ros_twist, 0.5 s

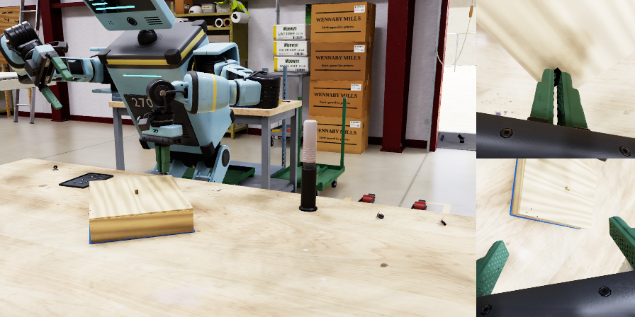R 609 72 1059, 4 71 -70, 24 68 70, 110. L 510 329 849, 1 0 -100, -14 -99 0, 6. Base. Camera 1552 1111 1168, -86 -45 -22, -46 89 -1

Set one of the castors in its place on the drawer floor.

right_twist: {linear: {x: 0.000, y: 0.000, z: 0.000}, angular: {x: 0.00, y: 0.00, z: 0.00}}
right_gripper: {position: 0.110}
left_twist: {linear: {x: -0.021, y: 0.005, z: -0.012}, angular: {x: 0.00, y: 0.00, z: 0.00}}
left_gripper: {position: 0.000}
cmd_vel: {linear: {x: 0.000, y: 0.000}, angular: {z: 0.000}}
